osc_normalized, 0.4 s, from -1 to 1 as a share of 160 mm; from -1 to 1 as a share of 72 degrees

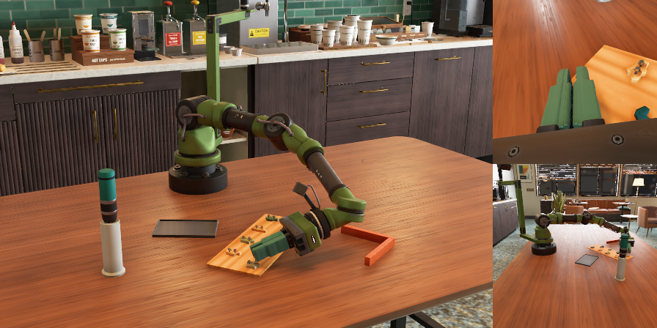R 320 -460 42, -77 -55 -31, -58 82 -1, 6. Camera 664 -1599 605, -29 91 -30, 95 31 0

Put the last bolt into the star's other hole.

[0.000, 0.000, -0.037, 0.000, 0.000, 0.000, 1.00]
